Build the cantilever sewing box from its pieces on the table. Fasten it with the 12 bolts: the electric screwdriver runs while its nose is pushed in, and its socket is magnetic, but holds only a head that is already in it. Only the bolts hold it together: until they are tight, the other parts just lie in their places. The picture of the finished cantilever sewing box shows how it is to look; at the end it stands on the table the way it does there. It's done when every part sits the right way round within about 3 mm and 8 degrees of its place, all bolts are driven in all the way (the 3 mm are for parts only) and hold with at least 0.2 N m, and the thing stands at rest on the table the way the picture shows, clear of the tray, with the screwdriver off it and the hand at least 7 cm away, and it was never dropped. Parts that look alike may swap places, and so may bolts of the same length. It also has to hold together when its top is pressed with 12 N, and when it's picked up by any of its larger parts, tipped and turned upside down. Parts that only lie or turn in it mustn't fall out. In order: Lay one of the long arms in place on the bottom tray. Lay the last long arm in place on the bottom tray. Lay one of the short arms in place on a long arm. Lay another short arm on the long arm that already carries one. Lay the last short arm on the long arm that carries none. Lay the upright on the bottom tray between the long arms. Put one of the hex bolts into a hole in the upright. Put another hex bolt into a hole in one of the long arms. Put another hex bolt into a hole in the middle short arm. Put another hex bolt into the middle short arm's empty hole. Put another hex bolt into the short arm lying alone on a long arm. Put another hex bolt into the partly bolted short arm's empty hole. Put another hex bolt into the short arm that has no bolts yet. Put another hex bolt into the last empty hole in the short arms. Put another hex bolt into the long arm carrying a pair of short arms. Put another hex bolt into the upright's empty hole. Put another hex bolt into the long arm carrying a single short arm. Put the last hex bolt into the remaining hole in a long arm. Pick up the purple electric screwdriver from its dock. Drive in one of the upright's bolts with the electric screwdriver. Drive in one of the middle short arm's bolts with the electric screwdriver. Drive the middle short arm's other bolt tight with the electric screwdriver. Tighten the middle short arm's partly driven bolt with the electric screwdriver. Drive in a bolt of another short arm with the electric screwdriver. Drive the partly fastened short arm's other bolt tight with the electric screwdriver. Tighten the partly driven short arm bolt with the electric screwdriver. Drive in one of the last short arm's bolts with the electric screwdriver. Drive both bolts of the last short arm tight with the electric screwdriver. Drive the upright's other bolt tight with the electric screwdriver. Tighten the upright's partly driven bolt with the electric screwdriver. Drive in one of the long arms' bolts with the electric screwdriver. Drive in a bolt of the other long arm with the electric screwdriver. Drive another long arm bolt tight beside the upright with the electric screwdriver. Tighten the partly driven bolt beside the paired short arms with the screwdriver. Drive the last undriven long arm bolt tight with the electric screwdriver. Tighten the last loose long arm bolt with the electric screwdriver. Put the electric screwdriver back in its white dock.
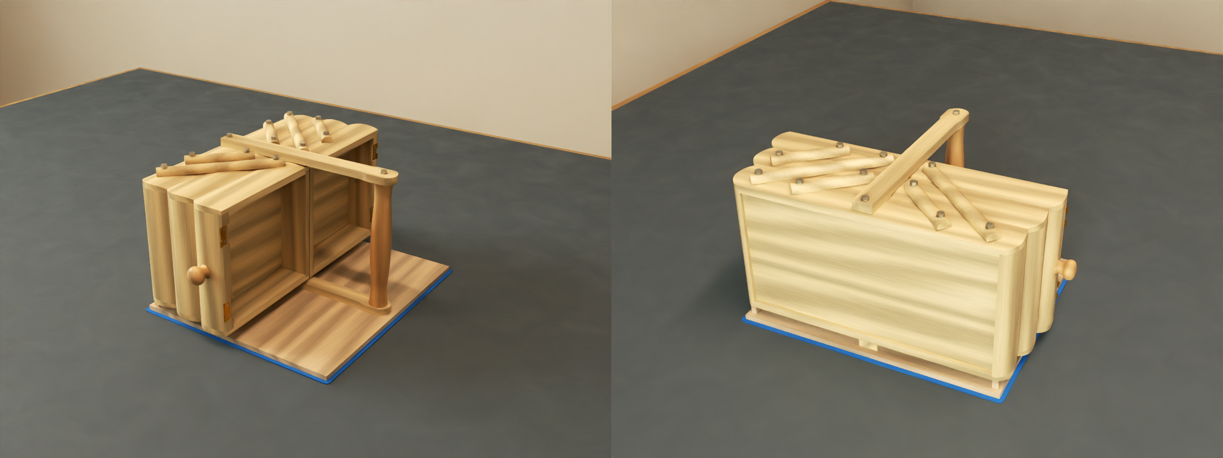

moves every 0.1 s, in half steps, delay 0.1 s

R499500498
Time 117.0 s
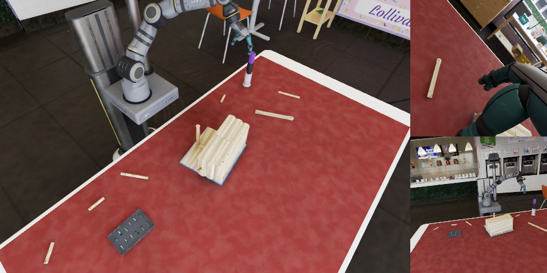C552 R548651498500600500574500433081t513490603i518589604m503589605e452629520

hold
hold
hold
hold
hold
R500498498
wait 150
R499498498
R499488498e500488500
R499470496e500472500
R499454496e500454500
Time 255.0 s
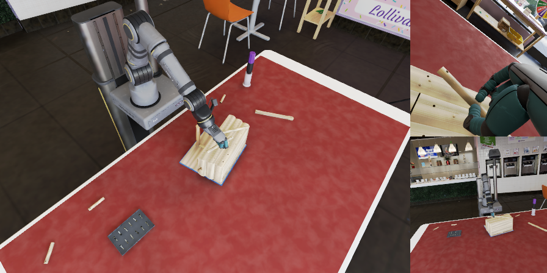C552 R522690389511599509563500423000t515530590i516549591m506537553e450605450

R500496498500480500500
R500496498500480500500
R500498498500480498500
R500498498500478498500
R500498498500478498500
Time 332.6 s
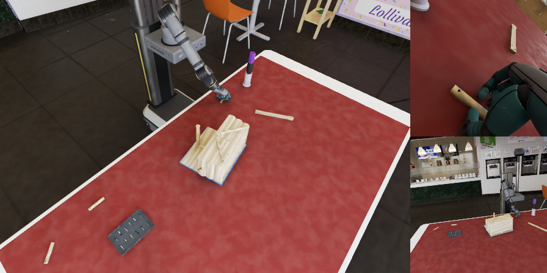C552 R534736503505599515593501462008t515525590i515554591m505537562e463639544

hold
R500502500t500502500m500500497
Ri500499500m500500497
Rt500501500i500499500
R500502498t500502500i500498500m500500498
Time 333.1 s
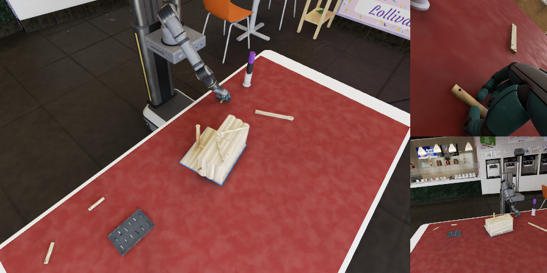C552 R534737503505599515593501462004t515528589i515552591m505537558e463640544

Rm500500498
Rt500502500i500498500
R500502500m500501499
Rt500502500
Ri500498500
hold
Rt500502499
Rt500503499
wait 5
Re483512494
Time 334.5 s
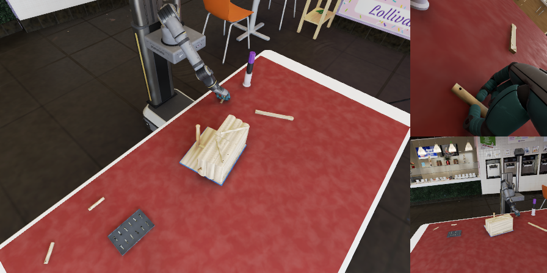C552 R534737503505599515593500462002t515529590i515550591m505538555e463640544

Ri500497499
R498492500t501505498i501496498m500500499
R498476500i501495498m500500498
R500464500
R500462500t500505498
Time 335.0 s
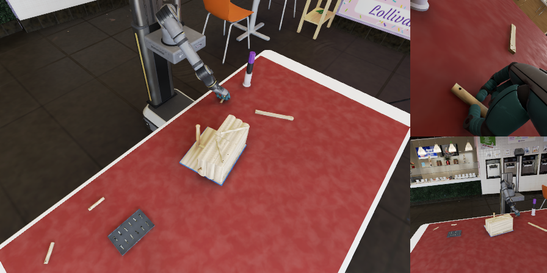C552 R534735502505599515593501462001t515530590i515550591m505538554e461640543

R500474500
R500486498t500506498
hold
hold
hold
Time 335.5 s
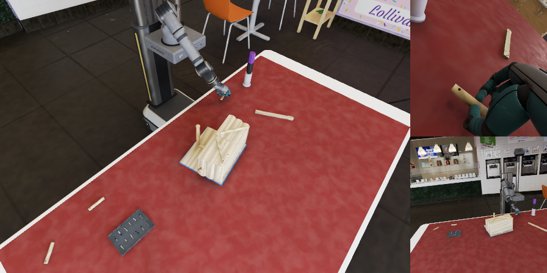C552 R534730502505599515593501462001t515530590i515550591m505537553e460636545

Rm500500499
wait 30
Rt501506497
hold
hold
hold
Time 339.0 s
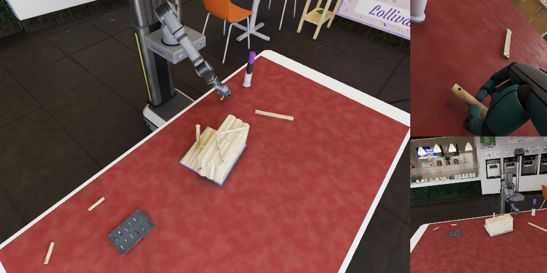C552 R534730502505599515593501462001t515530590i515550591m505537552e460636545

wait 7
R500498500
R500484500500498498500
R500466502500494498500
R499444506500488498500
R500428510500480498500
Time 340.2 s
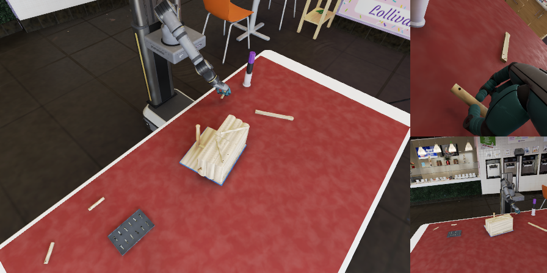C552 R534727503506599515593500464001t515530590i515550591m505537552e460635545

R500412516501474496500
R500402518501470496500
R499402522503468497500
R500406525503466497500i501494497
R502412525503466495500
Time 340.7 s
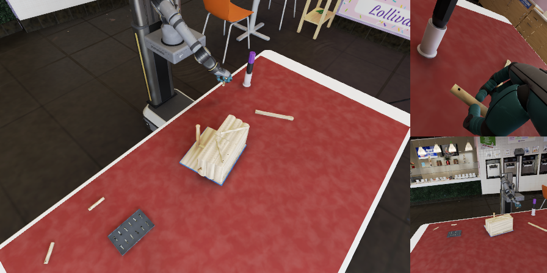C552 R533706507505599516599498485001t515530590i515549591m505537552e457627550

R502418525503466495500
R500426525505464495500
R500438525505464497500
R499466520505470497500i501495498
R501494515502478499500
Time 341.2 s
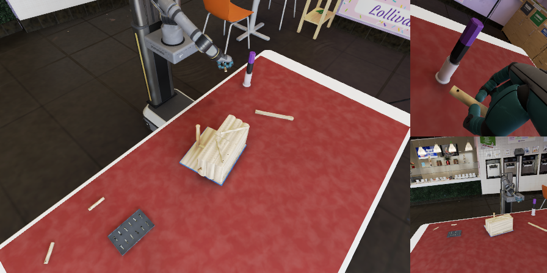C552 R534689512503598520599494512000t515530590i515549591m505537552e456624553

R500506508502486499500
hold
Rt501506497
hold
hold
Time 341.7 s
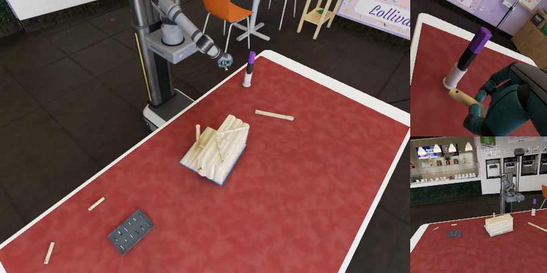C552 R534690514503598521598493520000t515531590i516548591m505537552e456626551

hold
hold
B502497500
B506491500
B511484500
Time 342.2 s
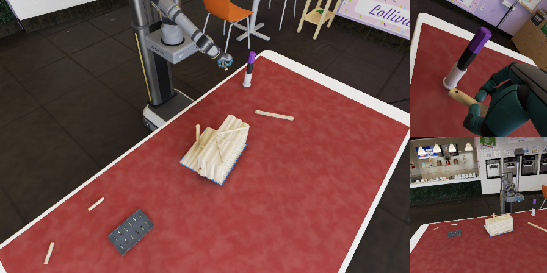C552 R533690513502598521598493520000t515531590i516548591m505537552e456626551

B516477500
B521471500
B525464500
B529458500
B532453500
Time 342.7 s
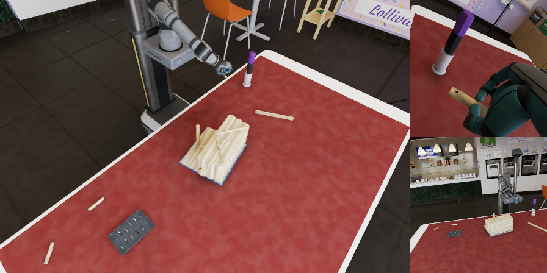C552 R531690496502598521598493520000t515531590i516548591m505537552e454626535

B535450500
B538446500
B540443500
B541441500
R500500498 B542439500
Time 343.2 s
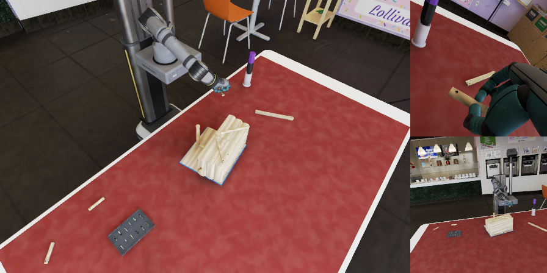C552 R526690462502598521598493520000t515531590i516548591m505537552e450626503

B543439500
B542440500
B541441500
B539443500
B537447500
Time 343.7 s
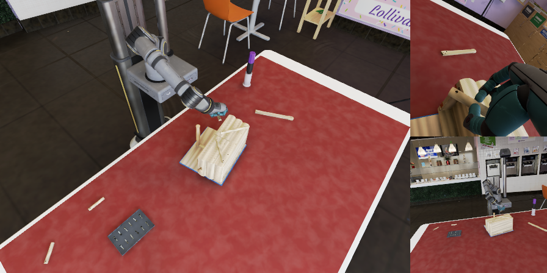C552 R521690424502598521598493520000t515531590i516548591m505537552e445626465

B535451500
B532455500
B528460500
B523466500
B519472500
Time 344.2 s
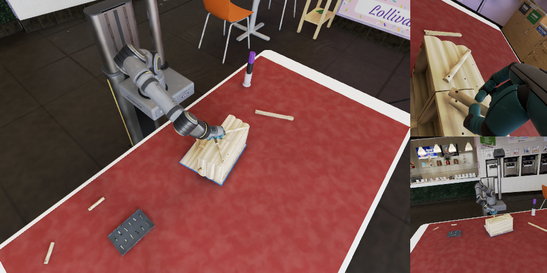C552 R517690395503598522598493520000t515531590i516548591m505537552e441626435

B515479500
Rt501506497 B510486500
B505493500
hold
hold
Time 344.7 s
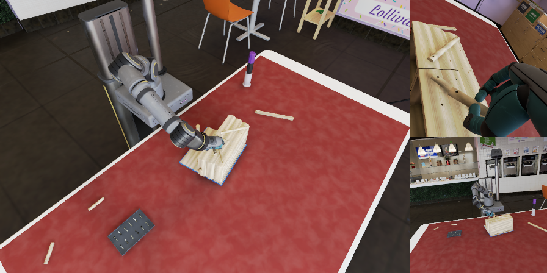C552 R516690385503598522598493520000t515531590i516548591m505537552e439626423

hold
hold
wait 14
R500502500502500500500
R500512500508500502500
R500522502516500502500
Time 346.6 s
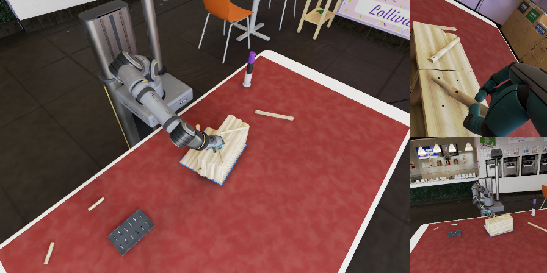C552 R516690386502597522598493520000t515531590i516548591m505537552e439626423

R500530502520500503500
R500534502520502503500
R500536500518500504500
R500534500512500503500
R500528500508500502500
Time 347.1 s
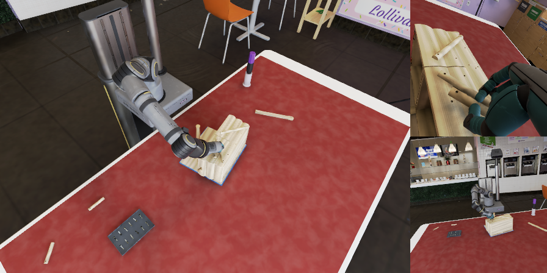C552 R516697386500593536598493519000t515531590i516548591m505537552e441633419

R500520500
hold
R500504498
hold
hold
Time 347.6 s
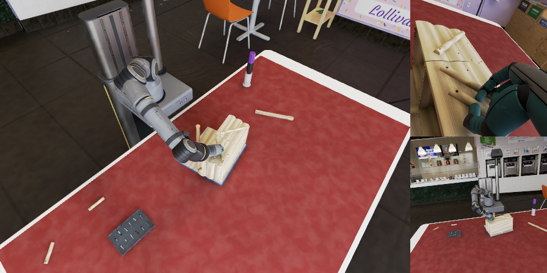C552 R516700386500593538598493518000t516531590i516549591m505537552e442635417

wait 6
R500502500500498500500
R500500500500494500500
R500500498500492500500
hold
hold
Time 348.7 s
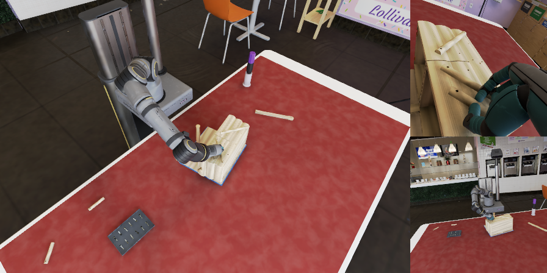C552 R516700386499593538598493521000t516531590i516549591m505537552e443636417

R500500502
hold
hold
hold
hold
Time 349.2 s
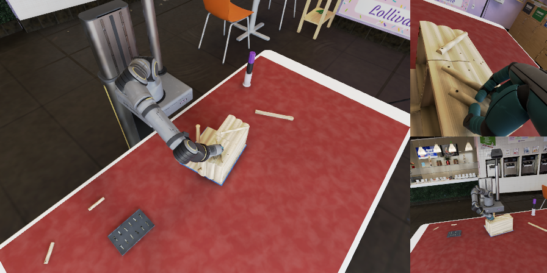C552 R516700386498593538597493522000t516531590i516549591m505537552e443636417

Ri500495498
hold
hold
Rt500503499i500497499
Rt501500500i501500500
Rt500499500i500501500
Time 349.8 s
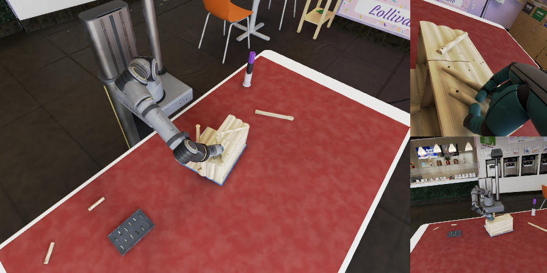C552 R516700386498593538597493522000t515531590i515549591m505537552e443636417

Rt500498500i500502500
Rt500497500i500503500
Rt500496500i500504500
Rt500496500i499505500
hold
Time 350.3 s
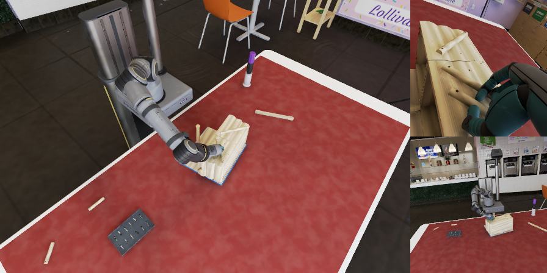C552 R516700386498593538597493522004t516527590i516551591m505537552e443636417

Ri499504500
hold
hold
hold
Ri500501501
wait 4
Ri499500501
R502496499
R503480497
R503462488i500499500
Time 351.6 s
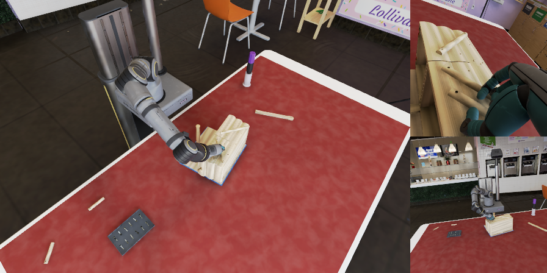C552 R516700386499593538597493522008t515525590i514555592m505537552e443636417

R506446475m500499504
R509442463t499500500m500498506
R511452462m500499507
R509466469m500500505
R506482483m500501504
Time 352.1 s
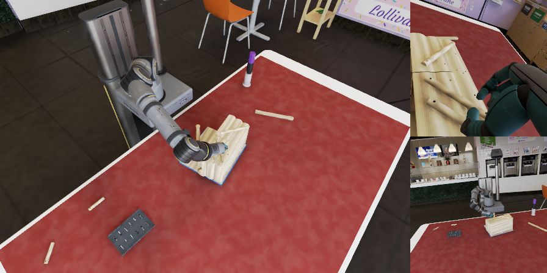C552 R518689380498593538597493522007t515525590i515554592m505536559e447637417

R502492492
hold
Rm500500501
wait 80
B498496500
B493486501
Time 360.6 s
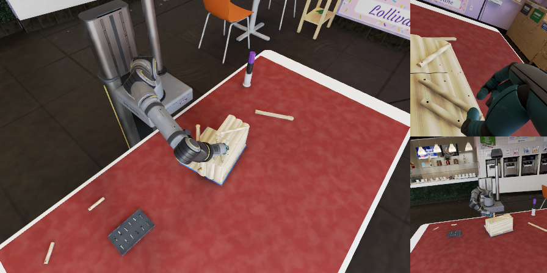C552 R518687378498593538597493522007t515525590i515554592m505536562e450639416

B487472501
B481460502
B477452502
B475449502
B476452502
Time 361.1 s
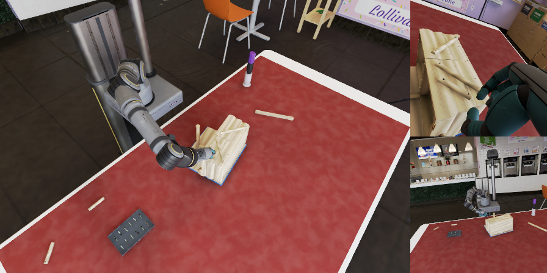C552 R503687373498593538597493522007t515525590i515554592m505536562e434639410

B481461502
B487473501
hold
hold
hold
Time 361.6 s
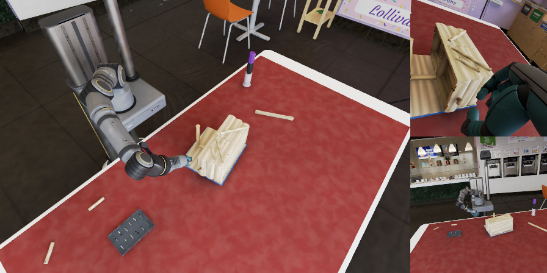C552 R485687366498593538597492523007t515525590i515554592m505536562e416639403

hold
hold
hold
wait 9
R498498500
R488488497500506500500
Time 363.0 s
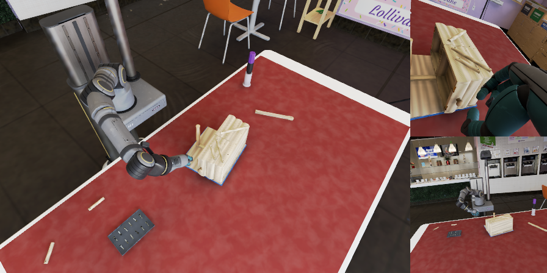C552 R486687366498593538597493523007t515525590i515554592m505536562e417639403

R475478494498512500500t500498501i500502500
R448478486496520501500
R421488479494528501500t500498500
R396502471491534502500
R382514470491536502500
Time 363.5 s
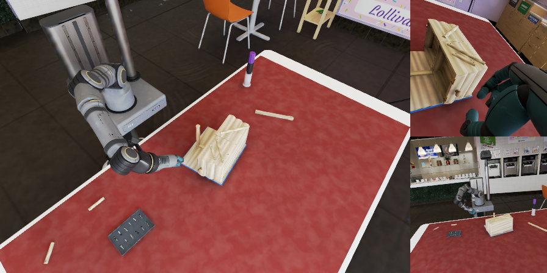C552 R475684363503594535599493509010t515523591i515556592m505536562e408632406

R376524469493534504500
R376530469493534504500
R378534467493534504500
R378536467493532504500
R380542468495532505500
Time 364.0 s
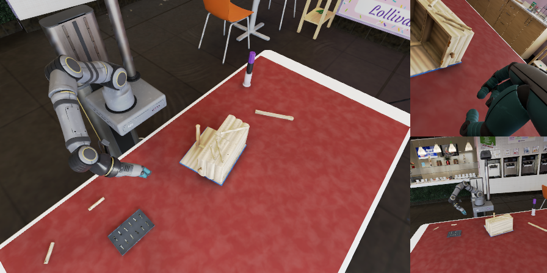C552 R448690356509596527598496482010t515523590i515556592m505536562e392624414

R381546466495532505500
R380550469495532505500
R379552471495532505500
R379554473494532507500
R381556472494532507500
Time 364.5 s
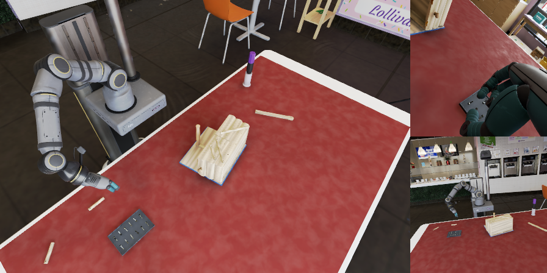C552 R421701348512597520591497458010t515523590i515556592m505536562e381625417

R388558471494532507500
R395562475494532507500
R410564479496530507500
R428560481497526505500
R454552487497518503500
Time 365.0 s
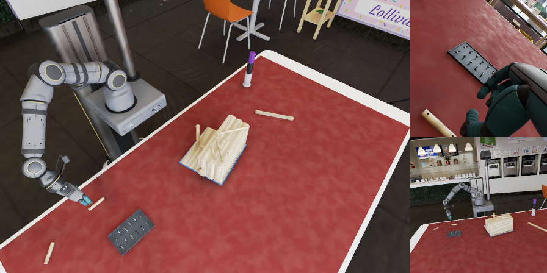C552 R396715343512598514578500438010t515523590i515556592m505536562e373630418

R475540492497512503500
R491524496
R499510498
hold
hold
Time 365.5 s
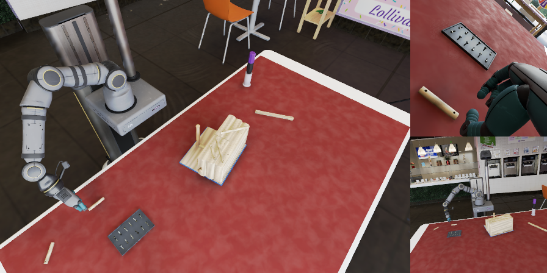C552 R392722341511599512573500432010t515523590i515556592m505536562e370635417

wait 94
R502502500
R511512507
R521526515
R534542522
R537552525
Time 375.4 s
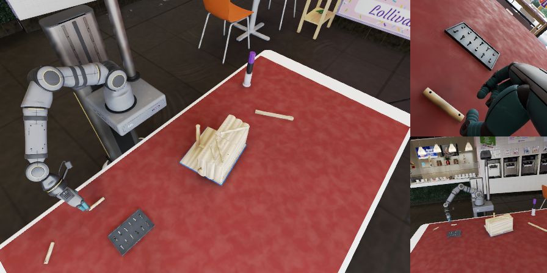C552 R394725343511599512574500432010t515523590i515556592m505536562e370635417

R530554521
R519548515
R509530506
hold
hold
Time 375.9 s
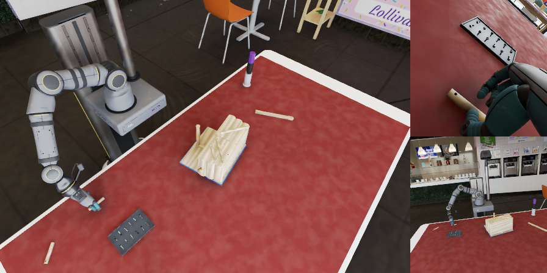C552 R399735346511599512574500432010t515523590i515556592m505536562e369638416

R500500500
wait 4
R500502498
R500504498
R500506500
R502504500
R502504500
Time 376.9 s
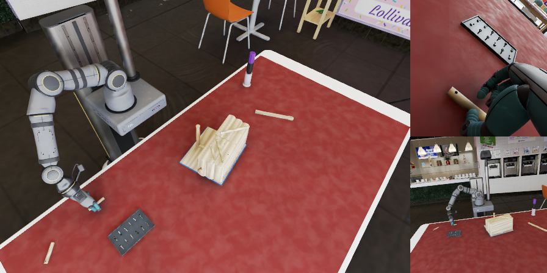C552 R399736346511599512574500432010t515523590i515556592m505536562e369639415

R502504500
R500504500t500502500i500497499
Rt500501500i500498499
R500502500t500503499i500496499m500500498
Rt500503499m500500497
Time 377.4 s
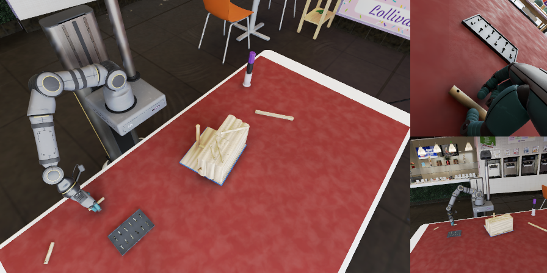C552 R399737346511599512574500432009t515524590i515554591m505536562e369640415

R502502500
R502502499t500502500m500500497
R502504500t500502500i500498500m500500497
hold
R502506500t500502500m500500498
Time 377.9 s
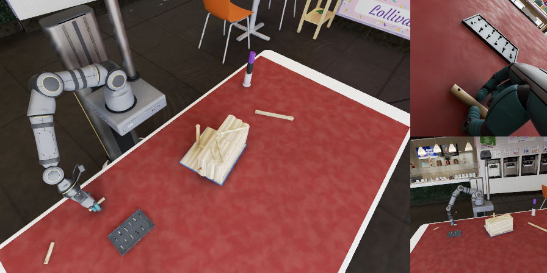C552 R399737346511599512574500432004t515527589i515551591m506536558e369640415

R502504500i500498500m500501498
Rt500502500
hold
Rt500502500
Ri500498500
hold
Rt500502500
R500502500
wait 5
Re493506503
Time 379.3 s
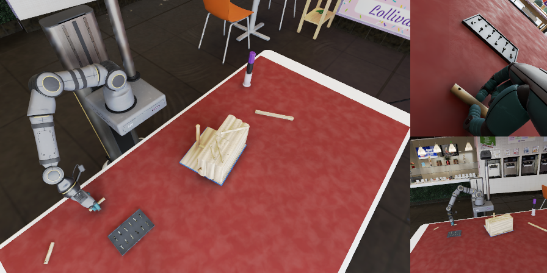C552 R399737346511599512574500432002t515529589i515549591m506537555e369640415

Rt500503499i500497499
R502492500t501505499i501496499m500500499
R502478500i501495498
R502466499m500500498
R500462500t500505498
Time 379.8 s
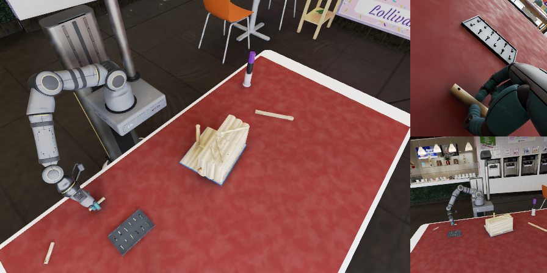C552 R399735346511599512574500432001t515529590i515549591m506537554e368639416

R498472500t500506497i501494497
hold
hold
hold
hold
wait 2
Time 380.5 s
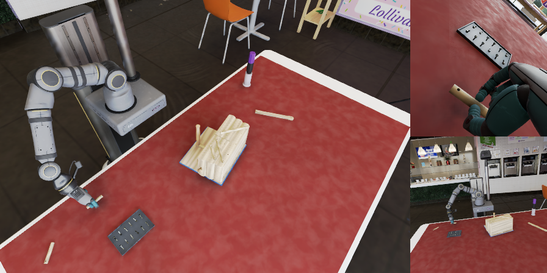C552 R398730346511599512574500432001t515529590i515549591m506537553e369636417

hold
R502498500
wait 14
Ri501495498
hold
hold
hold
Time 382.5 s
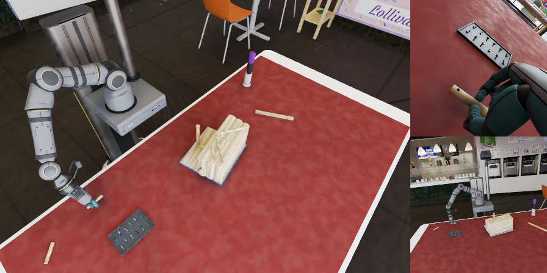C552 R398730346511599512574500432001t515530590i516549592m506537553e369636418

hold
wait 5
Rt501506497
hold
hold
hold
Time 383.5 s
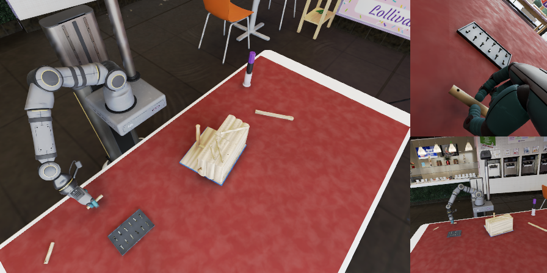C552 R398730346511599512574500432001t515530590i516549592m506537553e369636418

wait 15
R506488501500498502500
R514472503500496502500
R531454507502488500500
R551442510502482500500
R576436518502476500500
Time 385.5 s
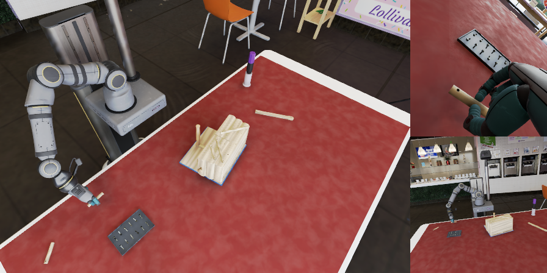C552 R402725347510599512576501436001t515530590i516549592m506537553e370633418

R593432522504472501500
R605432527504468501500t502505498
R611430526504468501500
R614432529504468501500
R616436530504470501500t501506497i501494497
